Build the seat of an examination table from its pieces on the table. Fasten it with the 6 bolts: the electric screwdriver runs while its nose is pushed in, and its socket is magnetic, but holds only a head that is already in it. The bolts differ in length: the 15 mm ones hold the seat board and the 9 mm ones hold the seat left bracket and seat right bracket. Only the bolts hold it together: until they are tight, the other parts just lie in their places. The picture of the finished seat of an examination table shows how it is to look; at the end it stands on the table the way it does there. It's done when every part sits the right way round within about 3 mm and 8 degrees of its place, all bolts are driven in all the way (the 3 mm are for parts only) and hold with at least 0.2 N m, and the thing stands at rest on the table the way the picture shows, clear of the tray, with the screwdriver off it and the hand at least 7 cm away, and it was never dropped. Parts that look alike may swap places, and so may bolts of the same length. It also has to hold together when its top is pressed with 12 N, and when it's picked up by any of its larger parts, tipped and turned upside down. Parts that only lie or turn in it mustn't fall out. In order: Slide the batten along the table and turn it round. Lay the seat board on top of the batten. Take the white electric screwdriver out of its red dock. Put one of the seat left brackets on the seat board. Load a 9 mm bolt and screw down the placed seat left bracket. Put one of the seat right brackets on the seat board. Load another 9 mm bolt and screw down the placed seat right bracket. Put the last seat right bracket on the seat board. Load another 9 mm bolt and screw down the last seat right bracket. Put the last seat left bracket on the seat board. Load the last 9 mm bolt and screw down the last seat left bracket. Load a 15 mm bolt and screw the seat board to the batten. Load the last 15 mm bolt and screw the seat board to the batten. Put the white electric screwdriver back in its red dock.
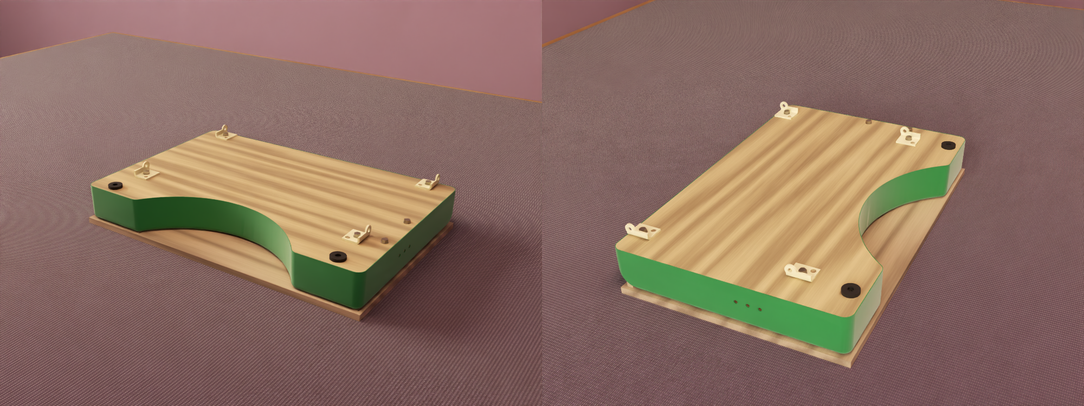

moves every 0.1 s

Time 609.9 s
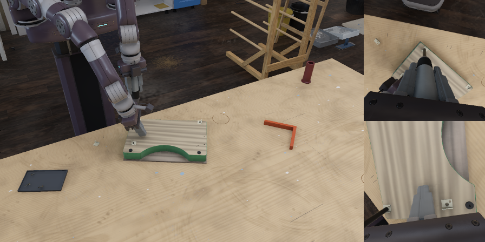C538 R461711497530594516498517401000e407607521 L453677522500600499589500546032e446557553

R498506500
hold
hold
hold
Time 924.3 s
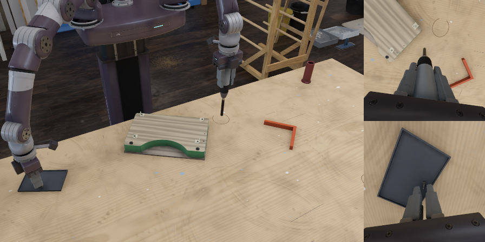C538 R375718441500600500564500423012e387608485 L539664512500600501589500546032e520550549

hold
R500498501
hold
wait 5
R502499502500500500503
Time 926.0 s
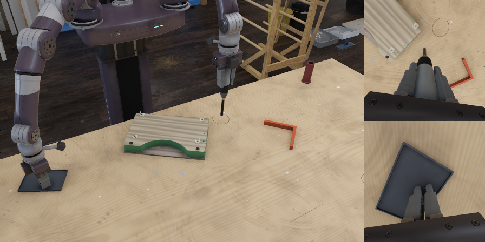C538 R380723444500600500566500425010e390609485 L539664512500600501589500546032e520550549

R500499501500500500497
hold
hold
hold
R500498502499500500497
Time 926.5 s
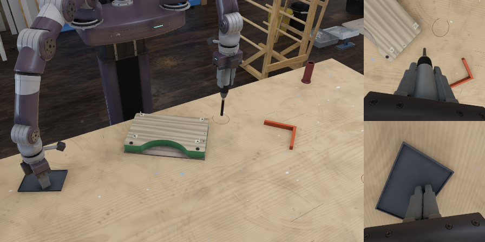C538 R380723444500600500566500425006e390610485 L539664512500600501589500546032e520550549

hold
hold
R500499501500500500506
hold
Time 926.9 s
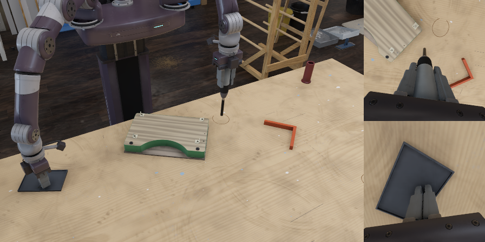C538 R380723444500600500566500425006e389609485 L539664512500600501589500546032e520550549

hold
hold
R501499501500500500490
R501499503500502500500
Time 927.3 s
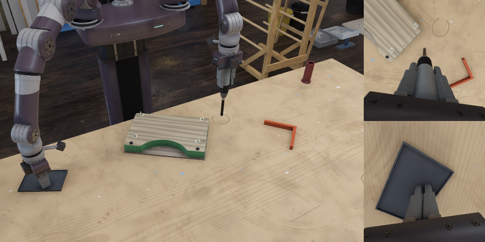C538 R380723444500600500566500424006e390609485 L539664512500600501589500546032e520550549

R501499504500506500500
R501498506500511500500
R501498507500513500500
R501498507500512500500
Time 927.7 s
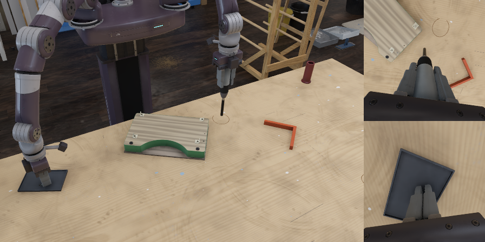C538 R380723446500600500553500415006e390608485 L539664512500600501589500546032e520550549

R501498505500510500500
R500499505500507500500
R500499504500504500500
hold
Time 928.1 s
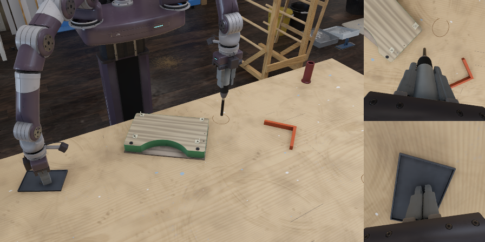C538 R380723448500600500545500411006e389607485 L539664512500600501589500546032e520550549

R500498501500501500514
R500498501500500500505
hold
hold
hold
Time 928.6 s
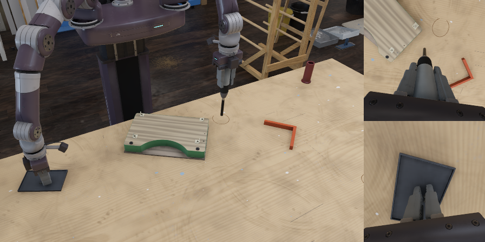C538 R380723448500600500545500411011e389607485 L539664512500600501589500546032e520550549

R499494500499503500500
R497489500499508501500
R491490499499514502500
R486493497499519503500
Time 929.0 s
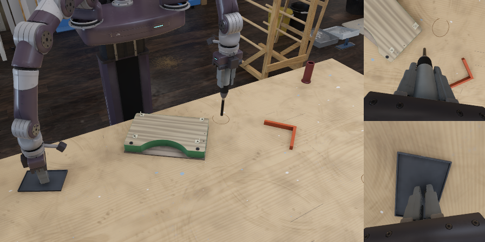C538 R378720447498600499534500406011e388604485 L539664512500600501589500546032e520550549

R487496497500518503500
R491498498500513502500
R495498500499508501500
R497498501499505501500
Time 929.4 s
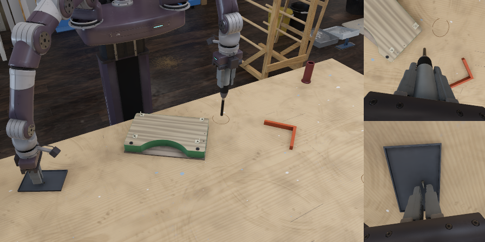C538 R374719446496600499514500401011e387604485 L539664512500600501589500546032e520550549

hold
R499499501
hold
hold
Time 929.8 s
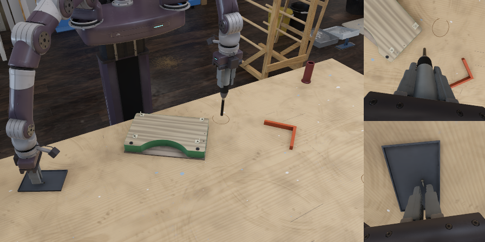C538 R373719446495600499512500401011e387605485 L539664512500600501589500546032e520550549

hold
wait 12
R501501501500501500503
R501506501
R500510501500500500495
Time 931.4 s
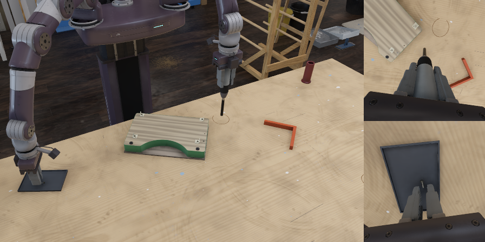C538 R373720446495600499511500401014e387606485 L539664512500600501589500546032e520550549

R500509501
R500505502
hold
R500500502
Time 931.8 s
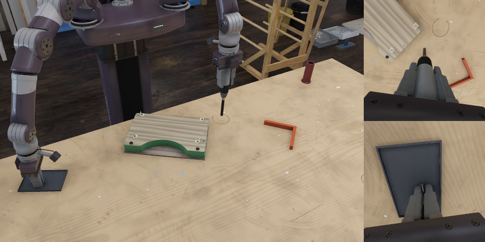C538 R373723446495600499511500401008e387609486 L539664512500600501589500546032e520550549

R500500502500500500492
hold
hold
R500500501
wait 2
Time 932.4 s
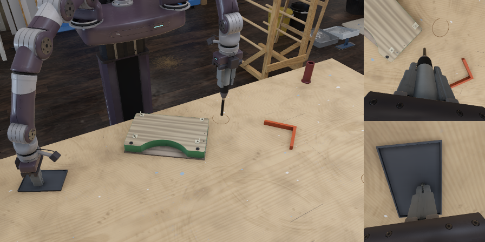C538 R373723446495600499511500401002e387609486 L539664512500600501589500546032e520550549

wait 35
R500499501 L499499501
R500489501 L494499499497500502500
R502477501 L487499498494500505500
R513468505500500498500 L480500497491500509500
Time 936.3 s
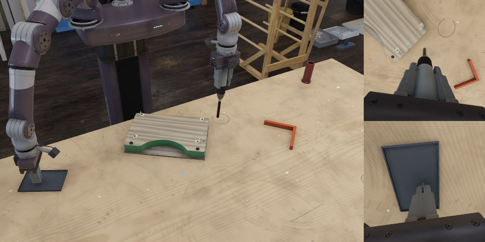C538 R374717446495600499511499401002e387604485 L535665511495600495589507546032e520550549

R526468510501499496500 L474500495489500512500
R539476514502497493500 L472500493487500513500
R548488517503497490500 L472500492486500513500
R551495518503497489500 L473500491487500513500
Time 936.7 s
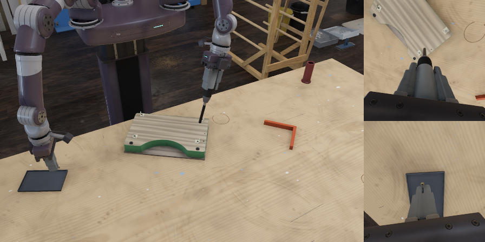C538 R391709452506600501514501401002e393591484 L523666508477595477585531543032e520551552

R552496519503497489500 L473499492487500513500
R553495519503497489500 L473500494487499512500
R554495520503497489500 L475501495487499512500
R554495521502496488500 L480503494488500511500
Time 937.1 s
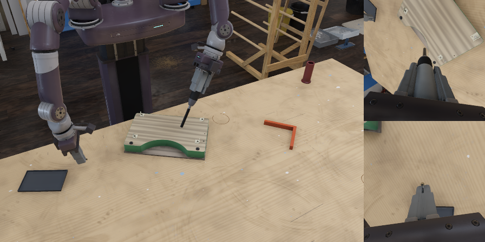C538 R414708459520598506519502402002e403588484 L511667504461584461577553536032e519556555

R554496521502496488500e523497500 L486504493490500509500
R554496519502497489500 L491504494493500507500
R552497519502497489500 L495503496495500505500
R551496518501497488500 L497501498496500503500
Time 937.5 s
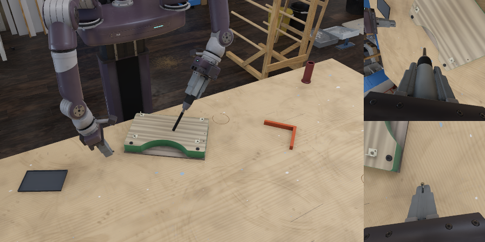C538 R437707467534593510524501403002e413587485 L508669501454576454572563530032e520562555

R551496520501497488500 L498500500
R550495519501497488500 L499499501499500501500
R551495518501497488500
R551495517501498488500
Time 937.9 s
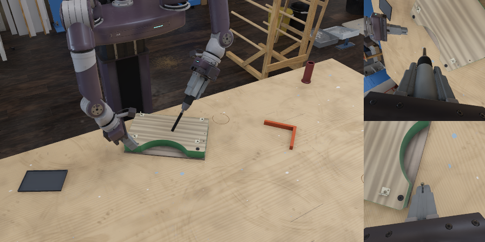C538 R459705474548587513528499404002e424589488 L507669501453575453571564530032e520563554

R549494518501498489500
R546495518501497489500
R543497517501498490500
R534499514501499492500
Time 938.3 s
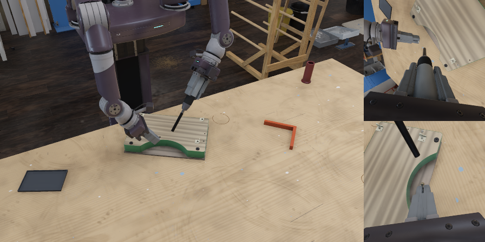C538 R478704481559579516531496405002e434592492 L508669501453575453571564530032e520563554

R523500510500499494500
R513501507500499496500
R508500504
hold
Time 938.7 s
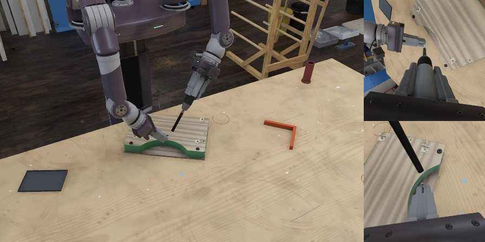C538 R483705483563576517531495405002e437595494 L508669501453575453571564530032e520563554

R501499501499500499500
hold
hold
hold
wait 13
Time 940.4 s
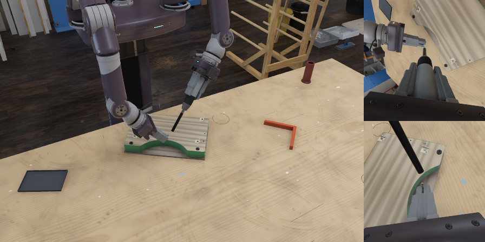C538 R484705483563576516531494405002e437595494 L508669501453575453571564530032e520563554

R502496501
R506493501
R508491502
R507492503
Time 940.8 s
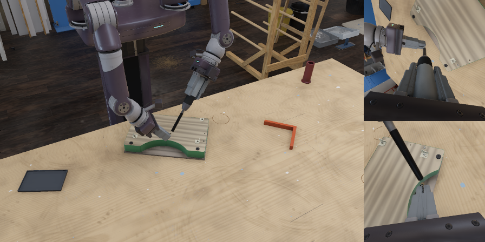C538 R486702483563576516531494405002e439593495 L508669501453575453571564530032e520563554

R504493502
R502495502
R501496502
R501497502
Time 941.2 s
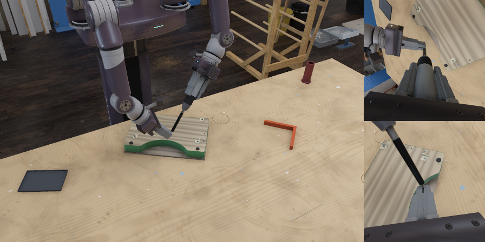C538 R487701484563576516531494405002e440591495 L508669501453574453571564530032e520563554

R501497502
R500497502
R500497503
R499497503
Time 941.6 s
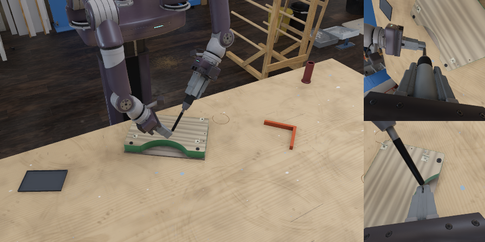C538 R487700484563576516531494405002e440591496 L508669502453574453571564530032e521563555

R499498503499498499500
R500498502496496498500
R500498502493494497500
R501498501492492497500
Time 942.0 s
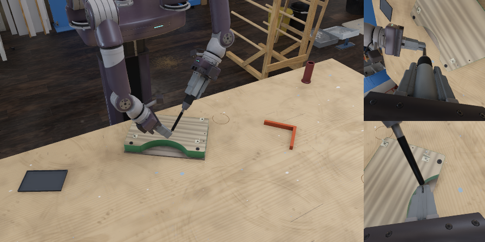C538 R487700484563576514536487408002e440591496 L508669502452575454571564530032e521563554

R501498501491491497500
R501498500492492496500
R501498500494495497500
R501498501
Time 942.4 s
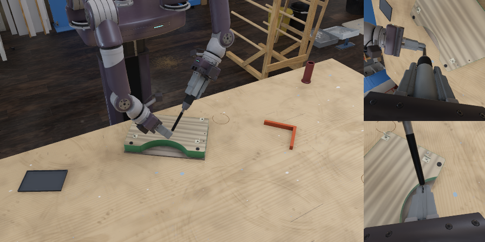C538 R488700483565575512544476413002e439591497 L508669502453575453571564530032e521563554

L499500500502495503500
R501498502500499499500 L499500500508486508500
L499500500511480512500
L499500500513479513500
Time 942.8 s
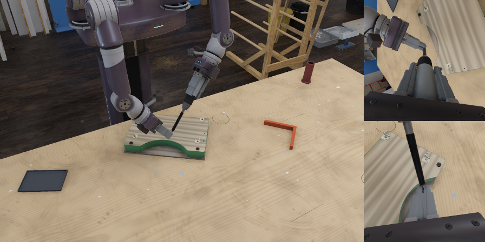C538 R488700483565575512544476414002e440591497 L508669502453575453555566551032e521563554

L498500500513479513500
L498500500512478513500
L499500500513479513500
L499500500513479513500
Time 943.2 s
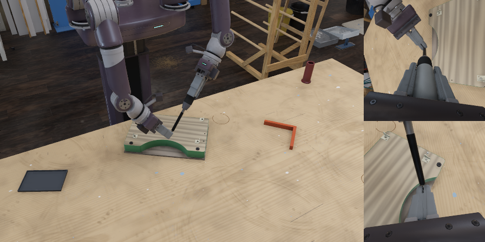C538 R488700483565575512544476414002e440591497 L508669502453576454522560577032e522562552

L498501500513478513500
L498500500513479512500
L499499501512479512500
L499499501512479513500
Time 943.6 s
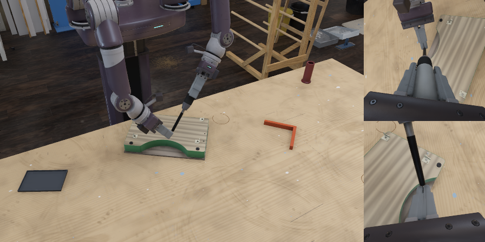C538 R488700483565575512544476414001e440591497 L508670502454576455486544589032e522561550

L499500500510483510500
L499500500505492505500
hold
hold
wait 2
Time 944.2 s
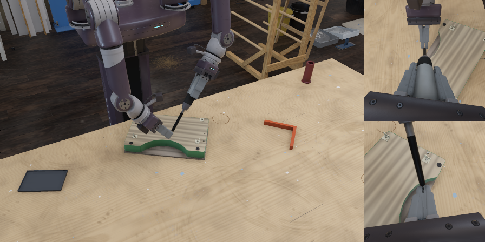C538 R488700483565575512544476414002e440591497 L508670502453576455473536589032e523561550

hold
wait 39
R500499502500500500514
R500499502500500500510
hold
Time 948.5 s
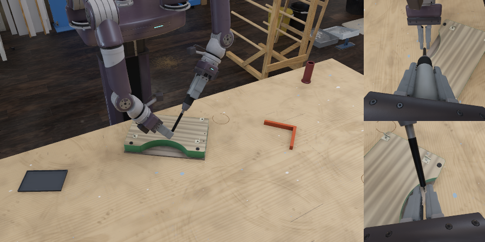C538 R488700484565575512544476414012e440591497 L508670501454576455473536589032e523561549

L499498501
L502493503
L508486507
L511485507499504496500
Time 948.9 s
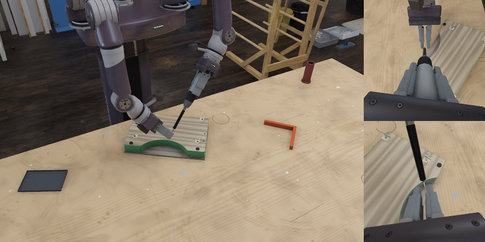C538 R488700483565575512544476414012e440591497 L510667503454577455474537589032e523559551

L509491504499511488500
R494497498498496500500 L507496501499516483500
R485495493494490500500 L506499499499519481500
R485496495490484500488 L506499498500521482500
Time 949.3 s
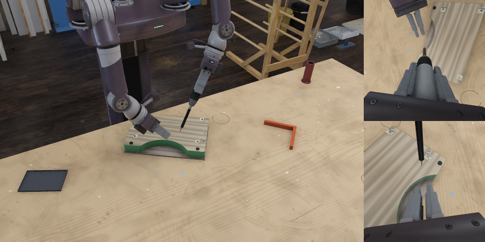C538 R484699482563576514553471420012e438590496 L513666503464586465507540591032e520554552

R495500504487478500500 L506499497501521482500
R510506513485473500500 L506499498501522483500
R525512522485471500500 L507499498502523484500
R531515527486472499500 L508499498503523484500
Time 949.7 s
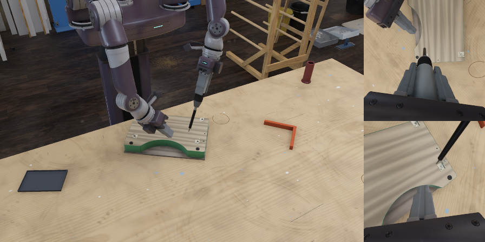C538 R491703488556580521578457455000e442592498 L516666502478595478546530583032e516551548

R529514526487474498500 L508499497504524485500
R522510522490479498500 L507498497505525486500
R515506515493485498500 L506498498506525486500
R510503510496491499500 L505498499506524487500
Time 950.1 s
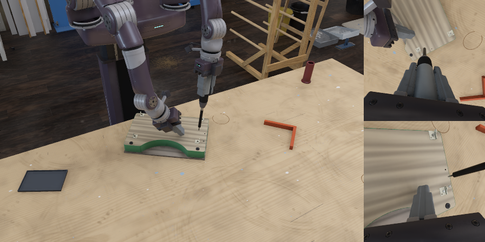C538 R500708496551582526586451485000e451597504 L520666501493599491578511562032e512551544

R505502507498495499500 L505499499507522489500
R502500504 L504502499506516493500
R500499502500499500500 L502507499502507497500
R500499501 L501509500500502499500
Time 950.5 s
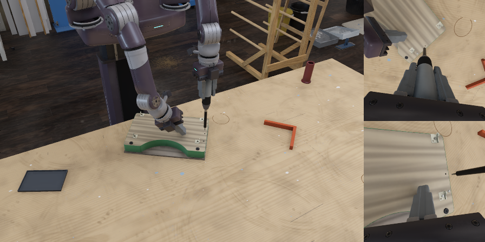C538 R501708497551582527586451488000e452598505 L521669500501600498589500546032e510554540

L500506502
L499502502
hold
hold
hold
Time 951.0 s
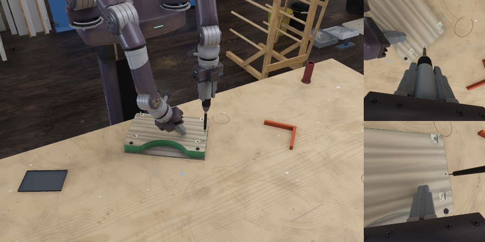C538 R501708497551582527586451488000e453598505 L521670500501600498589500546032e510555540

hold
hold
hold
hold
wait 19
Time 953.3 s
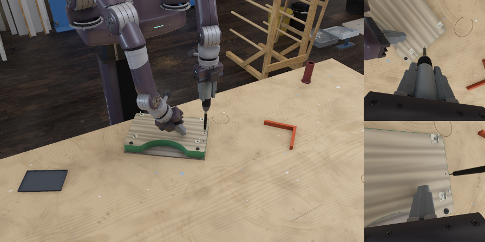C538 R501708497551582527586451488000e452598505 L522670500501600498589500546032e510555540

hold
hold
hold
hold
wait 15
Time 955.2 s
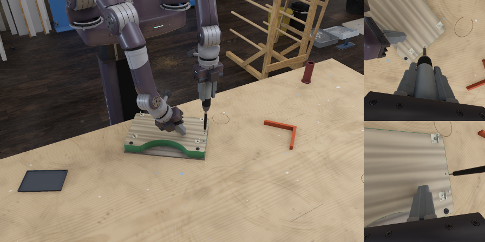C538 R501708497551582527586451488000e452598505 L522670500501600498589500546032e510555540

hold
hold
hold
hold
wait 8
